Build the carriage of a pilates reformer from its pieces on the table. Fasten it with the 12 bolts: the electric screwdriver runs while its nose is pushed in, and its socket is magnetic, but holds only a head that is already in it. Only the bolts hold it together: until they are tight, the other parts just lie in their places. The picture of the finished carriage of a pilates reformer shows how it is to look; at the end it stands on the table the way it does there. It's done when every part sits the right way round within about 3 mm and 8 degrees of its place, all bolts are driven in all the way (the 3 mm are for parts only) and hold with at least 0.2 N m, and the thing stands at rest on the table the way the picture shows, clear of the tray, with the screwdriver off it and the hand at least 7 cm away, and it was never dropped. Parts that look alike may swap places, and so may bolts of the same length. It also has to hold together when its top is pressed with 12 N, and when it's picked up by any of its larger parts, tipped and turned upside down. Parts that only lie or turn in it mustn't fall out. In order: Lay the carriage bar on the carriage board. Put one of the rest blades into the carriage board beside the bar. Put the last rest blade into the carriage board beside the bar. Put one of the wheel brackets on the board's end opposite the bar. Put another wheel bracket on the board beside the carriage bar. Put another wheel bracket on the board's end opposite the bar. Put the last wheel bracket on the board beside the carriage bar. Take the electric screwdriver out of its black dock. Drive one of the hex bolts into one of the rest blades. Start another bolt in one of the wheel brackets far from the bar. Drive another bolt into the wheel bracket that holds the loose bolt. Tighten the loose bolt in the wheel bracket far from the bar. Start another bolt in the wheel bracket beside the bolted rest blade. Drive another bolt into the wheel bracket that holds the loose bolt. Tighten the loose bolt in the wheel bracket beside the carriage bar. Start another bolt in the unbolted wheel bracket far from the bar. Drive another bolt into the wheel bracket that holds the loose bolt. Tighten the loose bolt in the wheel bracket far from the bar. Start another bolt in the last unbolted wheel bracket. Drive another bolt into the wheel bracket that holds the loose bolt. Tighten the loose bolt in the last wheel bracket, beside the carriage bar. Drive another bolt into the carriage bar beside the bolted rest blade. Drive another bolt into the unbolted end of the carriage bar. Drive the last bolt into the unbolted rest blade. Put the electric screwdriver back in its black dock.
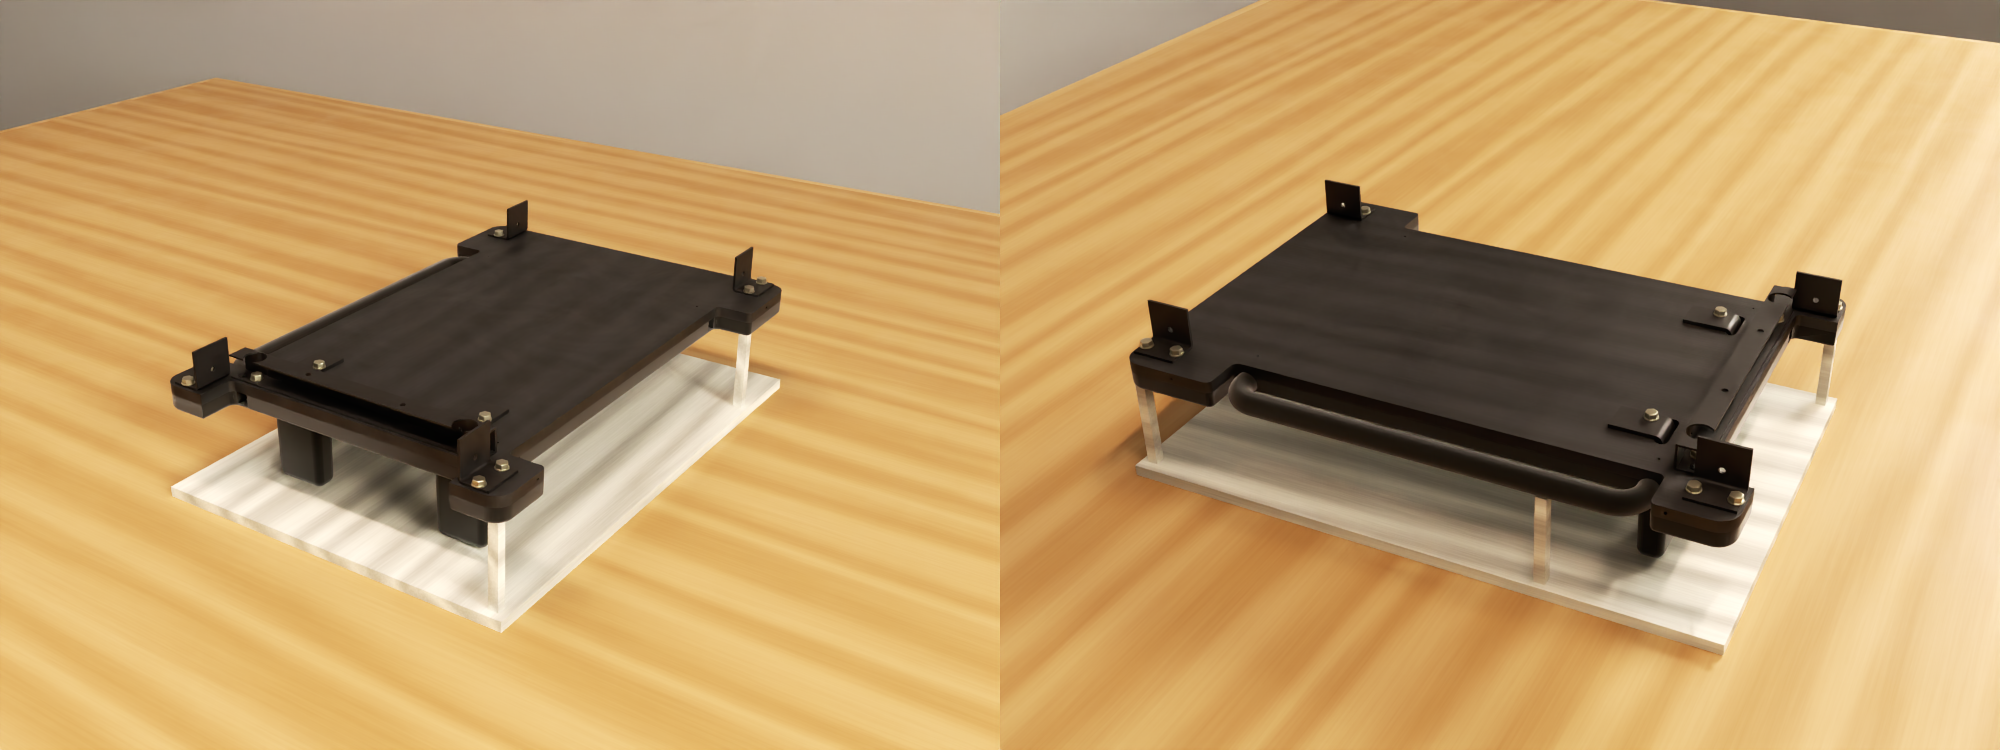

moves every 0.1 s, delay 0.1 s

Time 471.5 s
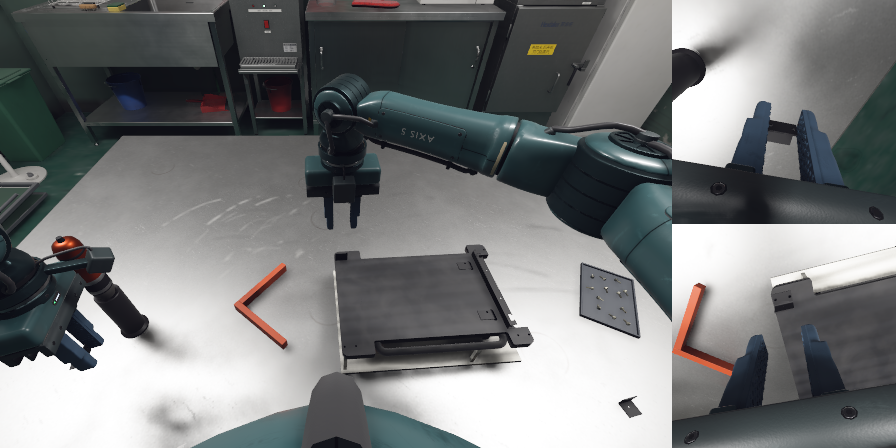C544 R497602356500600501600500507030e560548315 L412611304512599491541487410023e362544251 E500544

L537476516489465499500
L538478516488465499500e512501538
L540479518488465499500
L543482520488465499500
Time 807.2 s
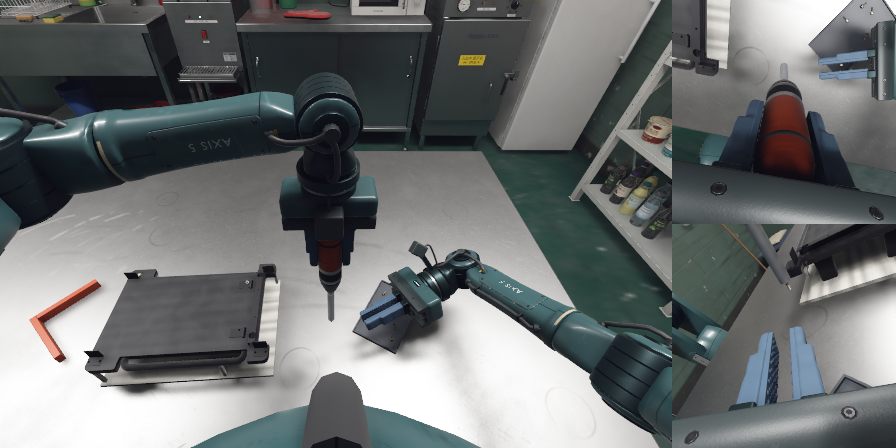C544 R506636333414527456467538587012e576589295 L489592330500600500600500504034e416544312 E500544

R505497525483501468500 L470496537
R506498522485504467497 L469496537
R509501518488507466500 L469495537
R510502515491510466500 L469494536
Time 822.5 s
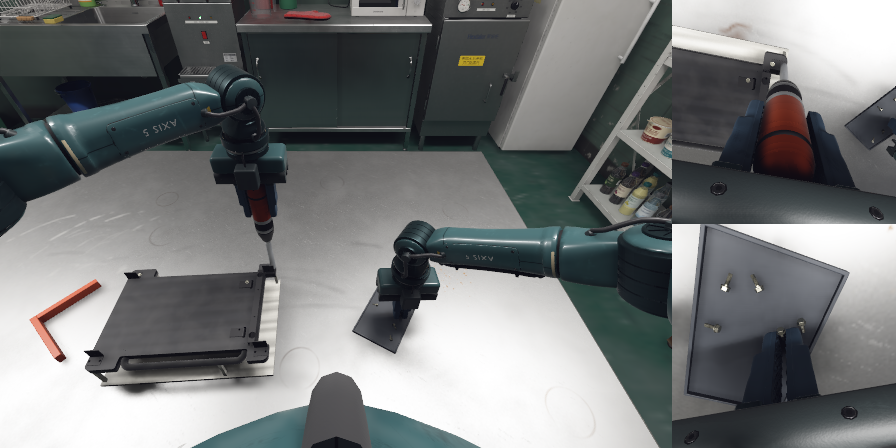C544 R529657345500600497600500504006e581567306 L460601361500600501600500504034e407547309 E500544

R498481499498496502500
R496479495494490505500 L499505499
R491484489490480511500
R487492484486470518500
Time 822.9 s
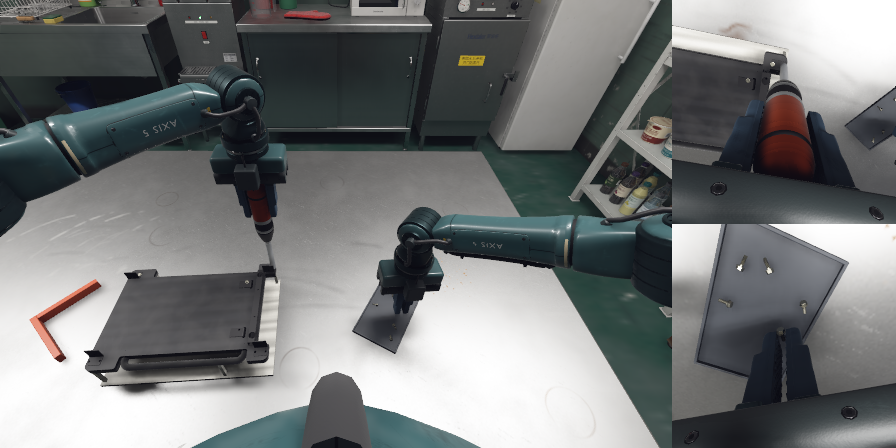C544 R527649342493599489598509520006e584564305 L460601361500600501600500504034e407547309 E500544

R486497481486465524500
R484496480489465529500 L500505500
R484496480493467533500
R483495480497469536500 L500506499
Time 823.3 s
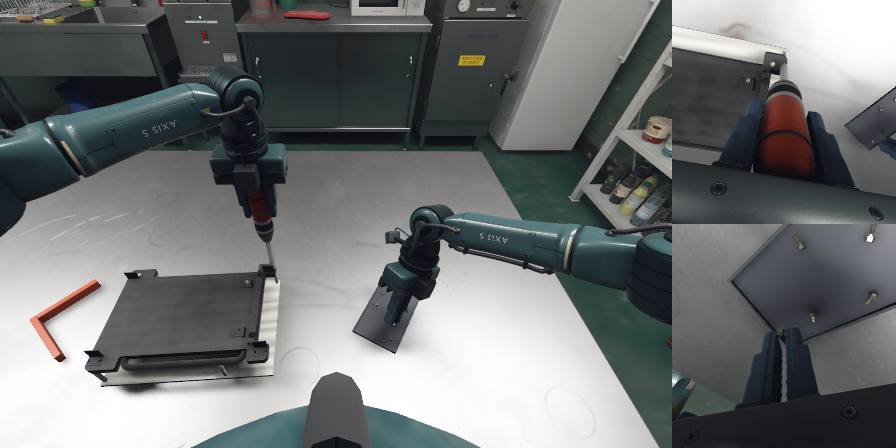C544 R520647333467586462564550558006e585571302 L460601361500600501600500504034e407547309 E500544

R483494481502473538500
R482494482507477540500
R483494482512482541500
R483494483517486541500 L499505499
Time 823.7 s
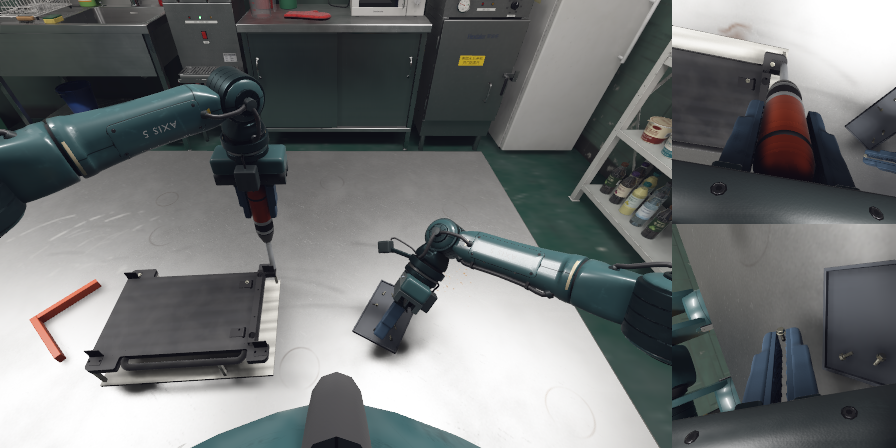C544 R513645326442565451511566574006e586578298 L460602361500600501600500504034e407547309 E500544

R483494484522491540500
R482494485525496538500
R484494487526500531500 L499505500
R487495489525503524500
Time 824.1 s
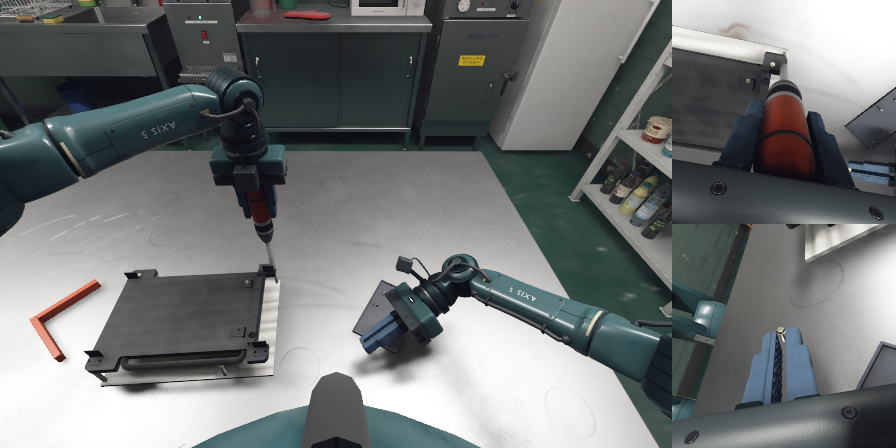C544 R505641318415536463471527592006e592592282 L460602361501600501600499504034e407548308 E500544

R491496492520504518500
R494498495514503512500
R496499498508502506500
hold
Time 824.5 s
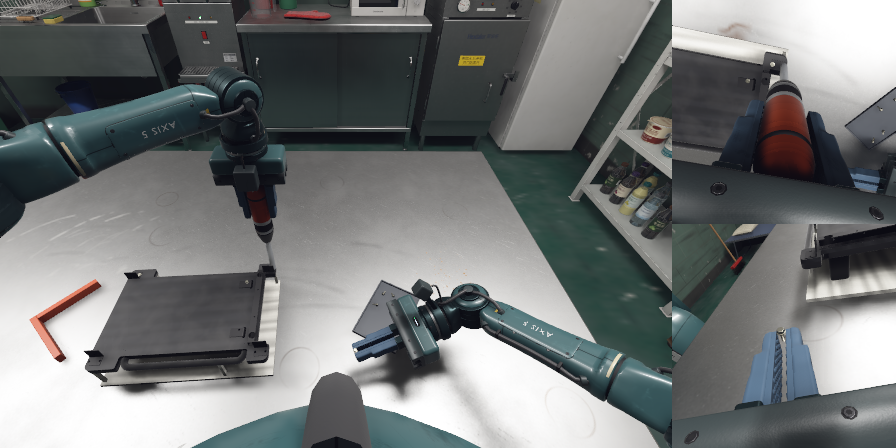C544 R502640315407526474473499596006e594596274 L460602361501600501600499504034e407548308 E500544

hold
hold
hold
hold
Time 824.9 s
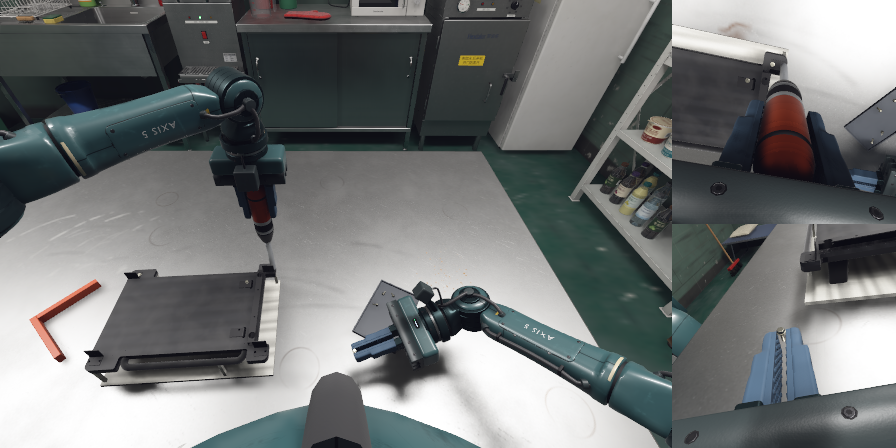C544 R502640315407526474473499596006e594596273 L460602361501600501600499504034e407548308 E500544

hold
hold
R500500500
hold
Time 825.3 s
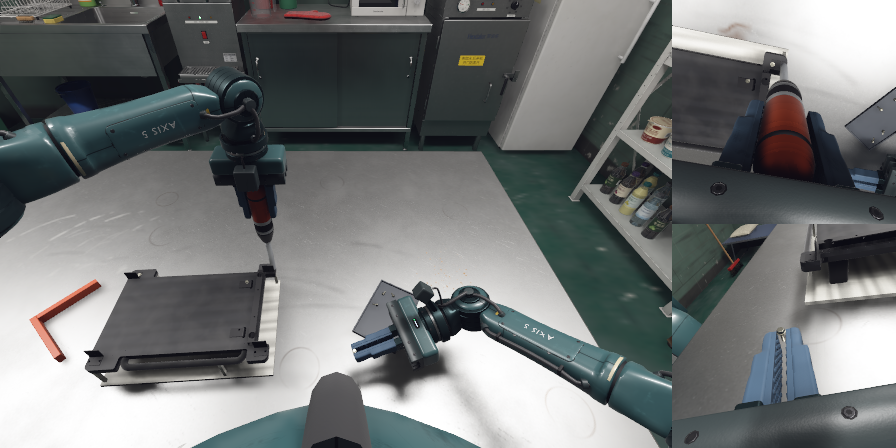C544 R502639315407526474473499596006e594596273 L460602361501600501600499504034e407548308 E500544

L500502500
L500498500
L500498501
hold
hold
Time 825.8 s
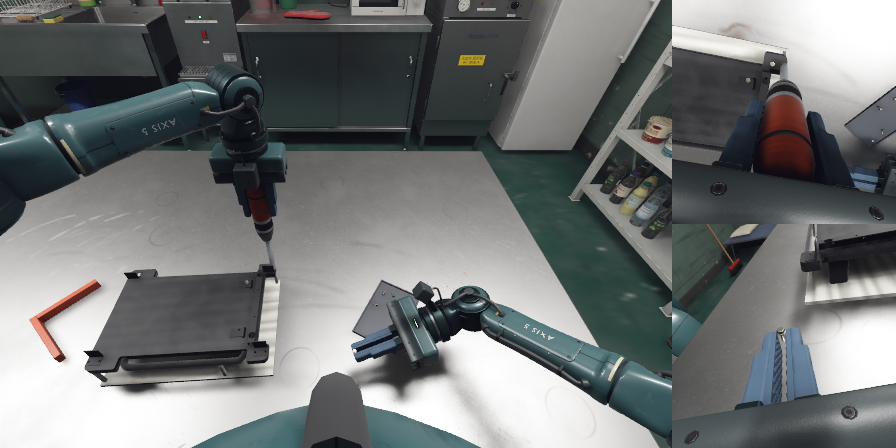C544 R502639315407526474473499596006e594596273 L460601361500600500600500504034e408547309 E500544

hold
hold
hold
hold
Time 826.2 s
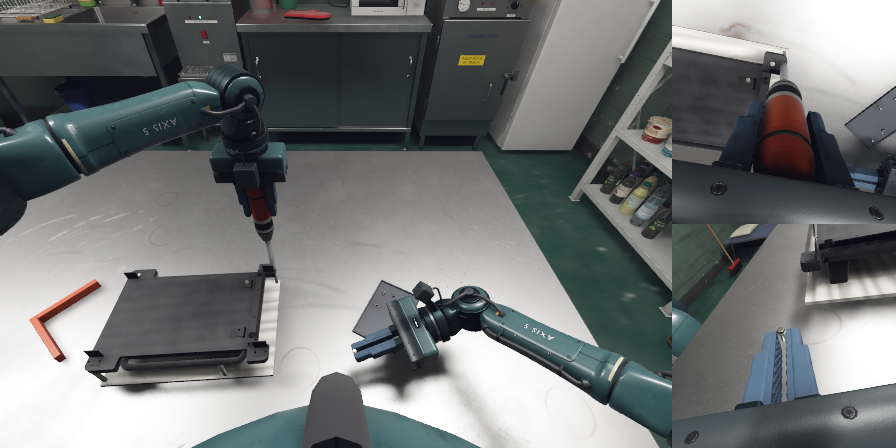C544 R502639315407526474473499596006e594596273 L460601361500600500600500504034e408547309 E500544

hold
L500500500500498500500
L500500500500496500500
L500499500
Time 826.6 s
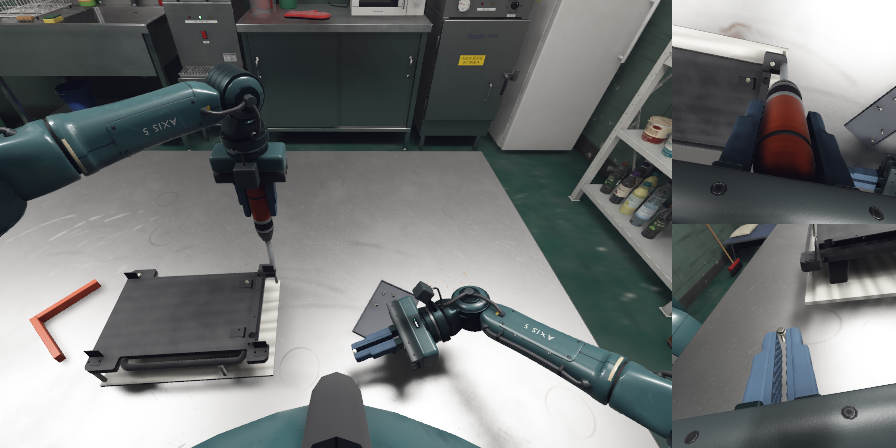C544 R502639315407526474473499596006e594596273 L460601361500600500600500506034e408547309 E500544

L500498500
L500497500500499500500
L501496500
L501495500
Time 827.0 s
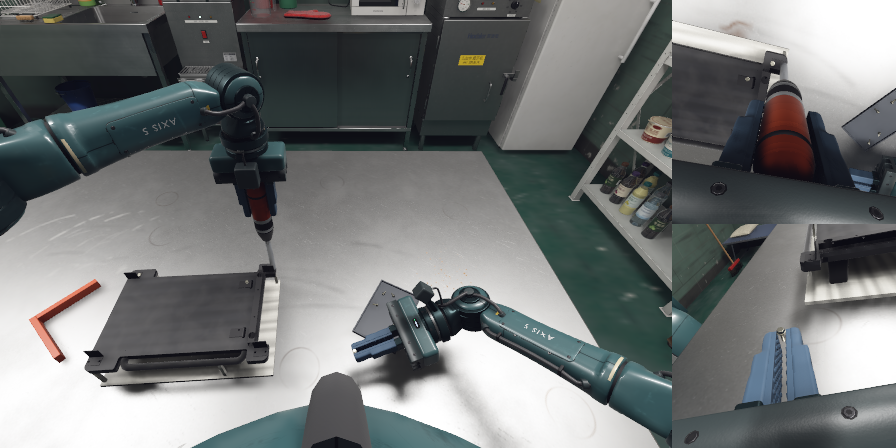C544 R502640315407526474473499596006e594596273 L460601361500600500600500508034e408547308 E500544

hold
L500496500500501500500
L500497500
L495496499500502500500
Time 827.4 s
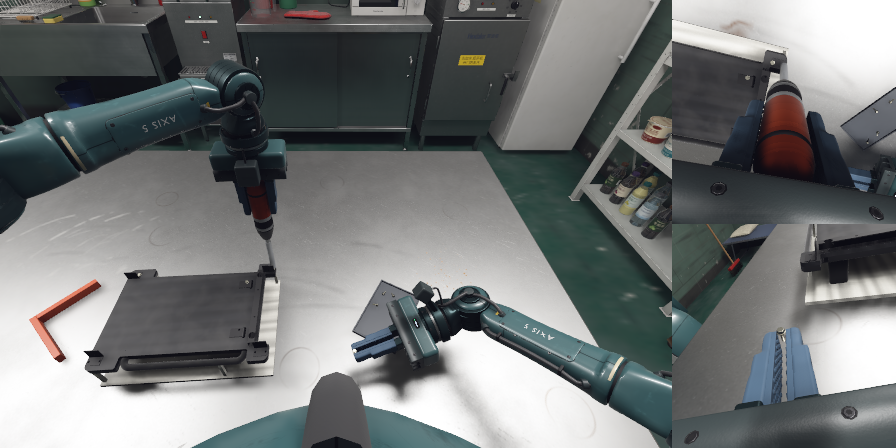C544 R502639315407526474473499596006e594596273 L460599361500600500600500508034e408546309 E500544

L489496499500503500500
L488497499500503500500
L492500499
L496503500
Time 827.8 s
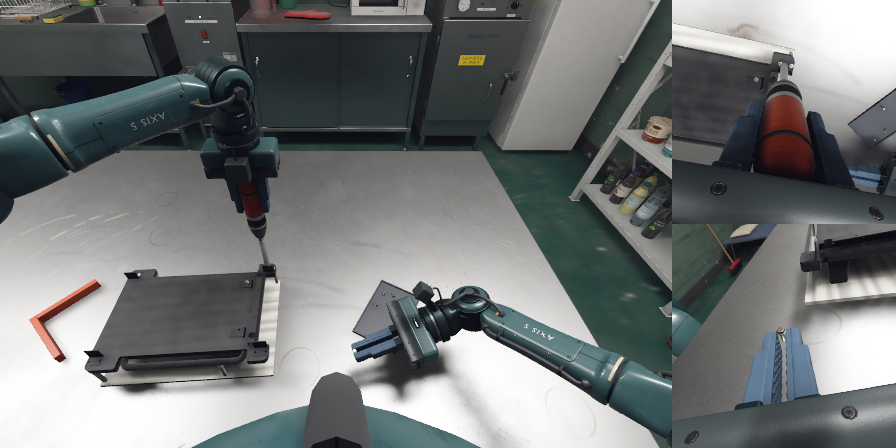C544 R502640315407526474473499596006e594596273 L457599361500600500600500504034e405546307 E500544

L499505500
hold
hold
hold
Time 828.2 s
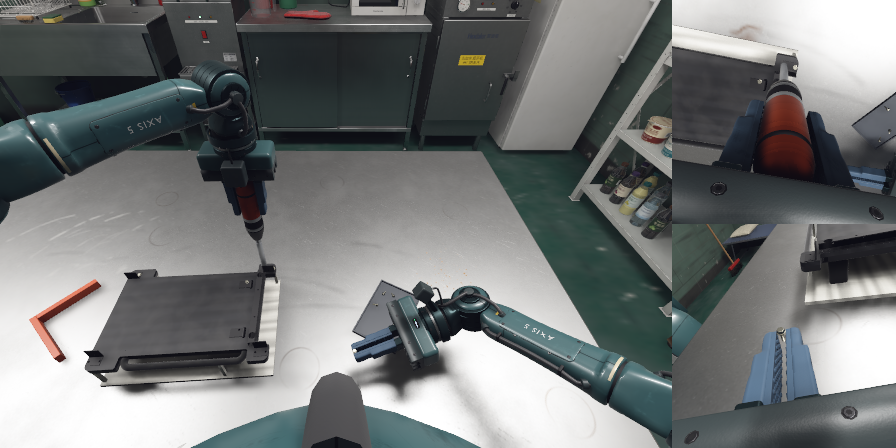C544 R502640315407526474473499596006e594596273 L456600361500600500600500504034e404547307 E500544

hold
hold
hold
hold
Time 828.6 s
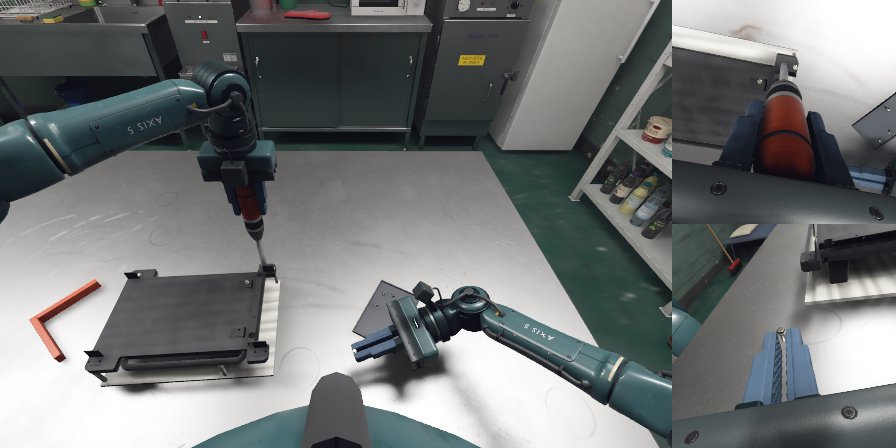C544 R502640315407526474473499596006e594596273 L456600361500600500600500504034e404547307 E500544

hold
L500500500
L500501500
L500502499
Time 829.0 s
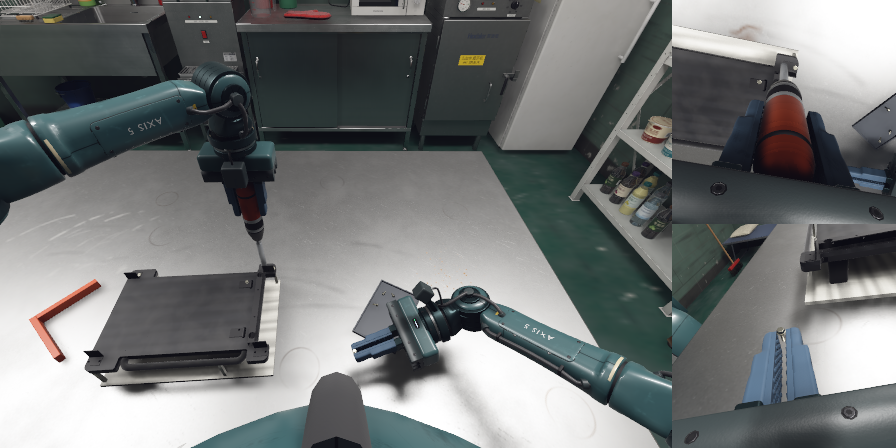C544 R502639315407526474473499596006e594596273 L456600361500600500600500504034e404547307 E500544

L500503499
L499505500
L499506500
L500506500
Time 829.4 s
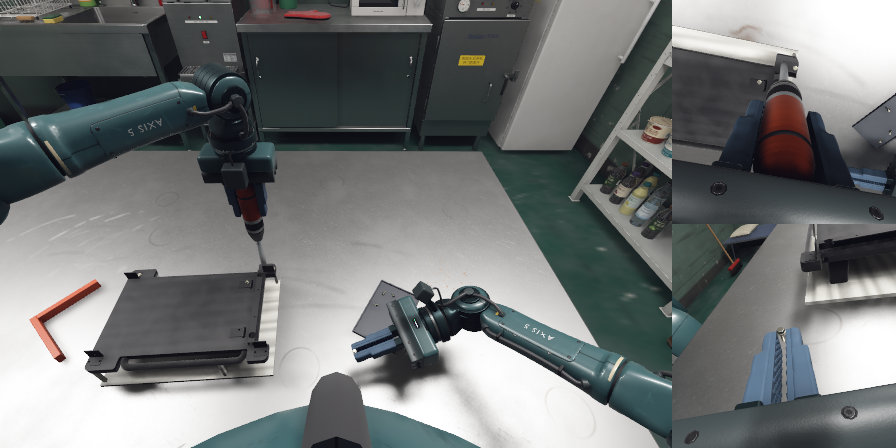C544 R502640315407526474473499596006e594596273 L456601361500600500600500504034e404547307 E500544

L500506500
hold
L500505499
hold
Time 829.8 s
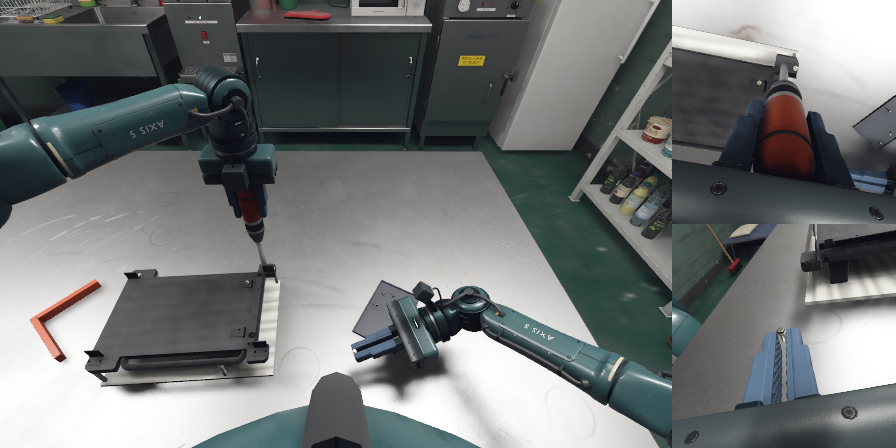C544 R502640315407526474473499596006e594596273 L456601361500600500600500504034e404547307 E500544

hold
L499505500
hold
L499505499
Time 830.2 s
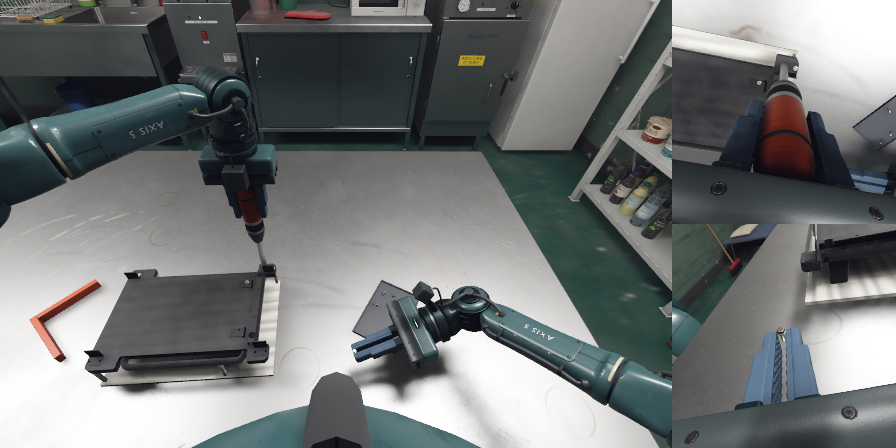C544 R502640315407526474473499596006e594596273 L456602361500600501600500504034e404547307 E500544

L499506499
hold
hold
hold
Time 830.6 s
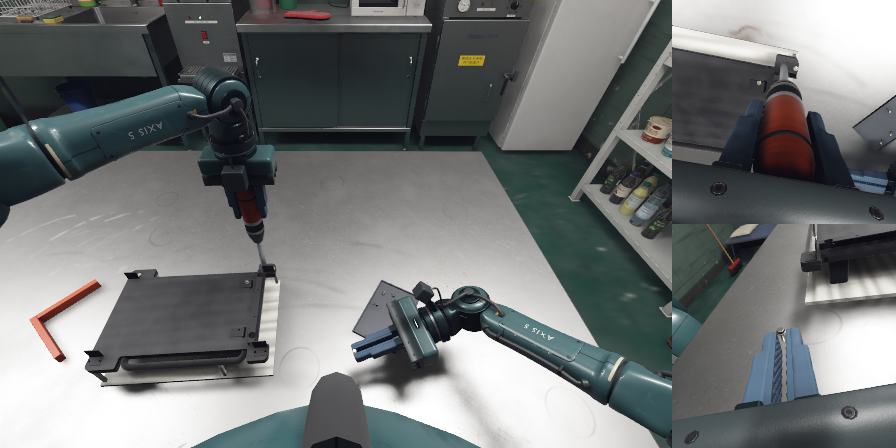C543 R502639315407526474473499596006e594596274 L456602361500600501600500504034e404548307 E500544

hold
hold
hold
hold
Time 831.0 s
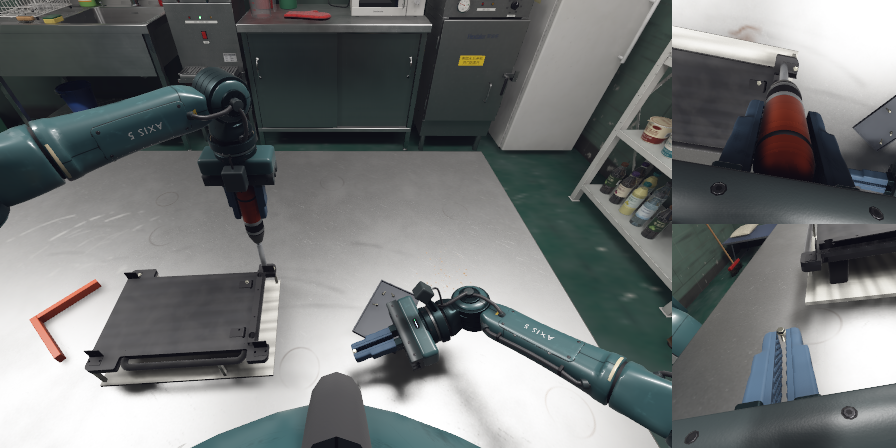C544 R502639315407526474473499596006e594596273 L456602361500600501600500504034e404548307 E500544

hold
hold
hold
hold
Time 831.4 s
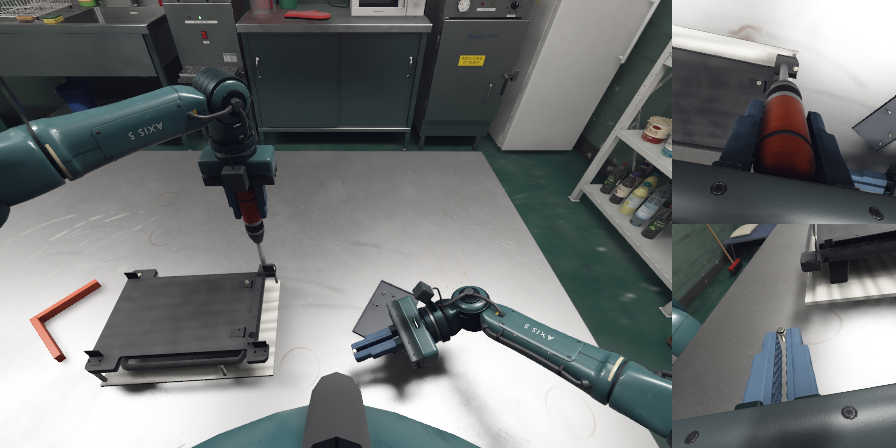C544 R502639315407526474473499596006e594596273 L456602361500600501600500505034e404548307 E500544

L500504500
L500501500
L501498500
L501498500
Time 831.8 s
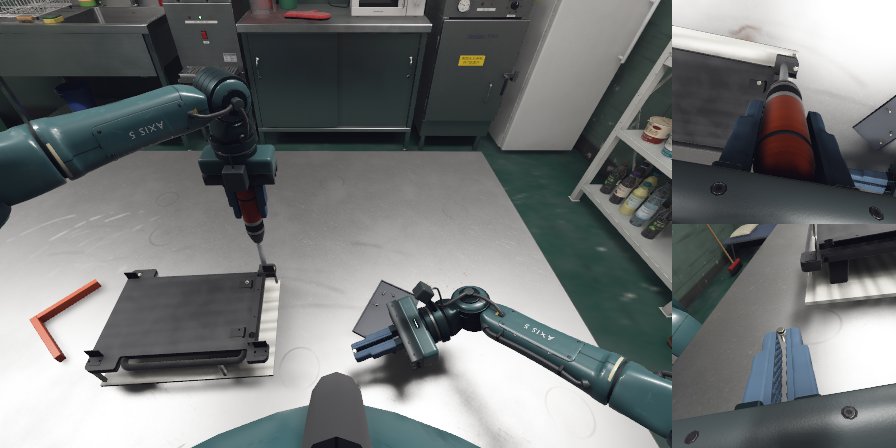C544 R502639315407526474473499596006e594596273 L456601361500600500600500504034e404547307 E500544

hold
hold
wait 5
L500500500500498500500
L501499501500496500500
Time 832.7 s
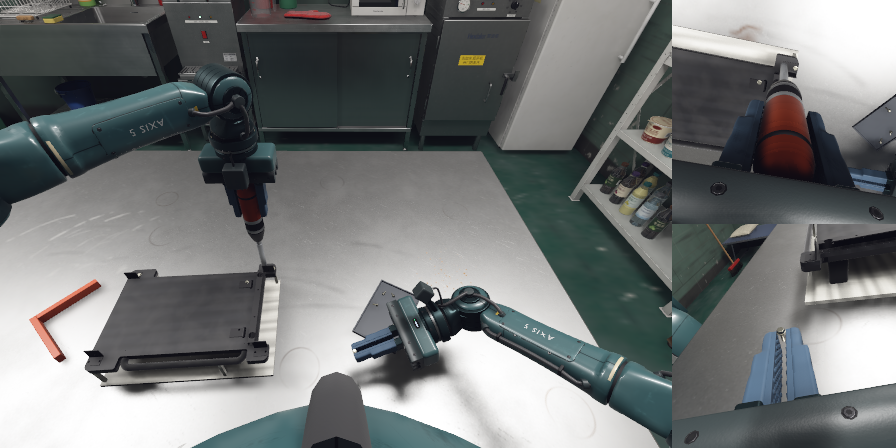C544 R502639315407526474473499596006e594596273 L456601361500600500600500504034e405547307 E500544

L500499501
L500498500
L499497500
hold
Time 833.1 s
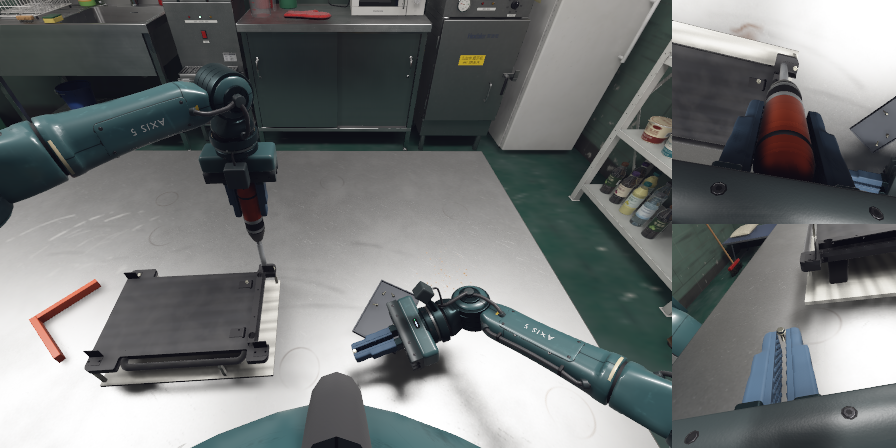C544 R502640315407526474473499596006e594596273 L456601361500600500600500507034e405547307 E500544

L500496500500499500500
L500495500
L500495500
L500496500
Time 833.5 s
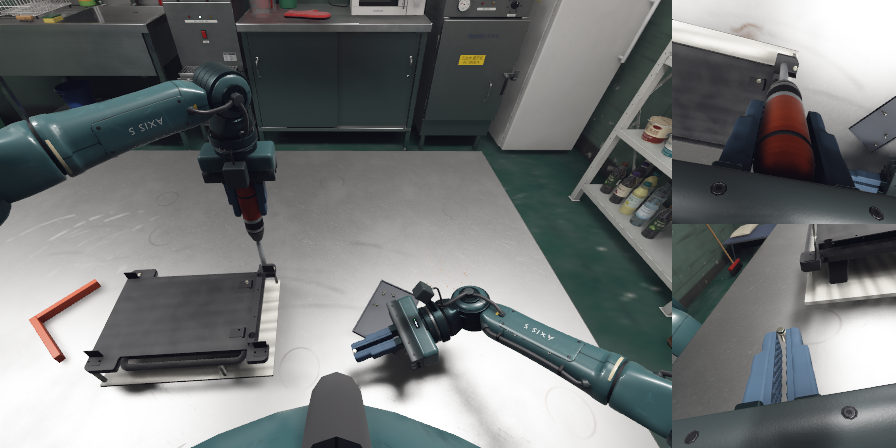C544 R502639315407526474473499596006e594596273 L456600361500600500600500508034e405547307 E500544

L500493500500501500500
L501487499
L501479498500502500500
L502472497500503500500
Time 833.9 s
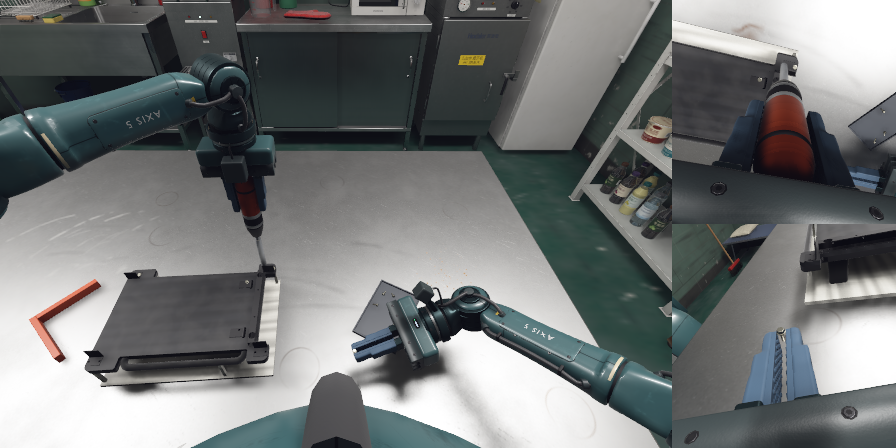C544 R502640315407526474473499596006e594596273 L456596361500600500600500507034e405544307 E500544

L510476489
L522486478500501500500
L530494470
L533498467e506498503
